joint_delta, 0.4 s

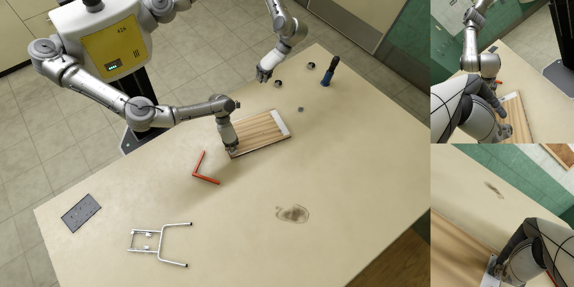R joints 79 -8 -83 54 -143 82 -77, 595 220 795, 7 -2 -100, 96 -28 8, 0, tips 17 40 134, 18 57 136, 7 49 68, -11 47 60. L joints 60 98 -67 104 138 -68 -82, 486 470 997, 0 0 -100, 0 100 0, 4, tips 16 -36 134, 17 -66 135, 7 -47 80, -11 -43 71. Torso joints 728. Base. Camera 1043 -125 1894, -41 24 -88, 57 82 -5

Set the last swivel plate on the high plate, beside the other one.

R500500500500500500500507t499494500i499510500m500499505r500498506 L500500500500500500500501t500500500m500500500r500500500 B500500500
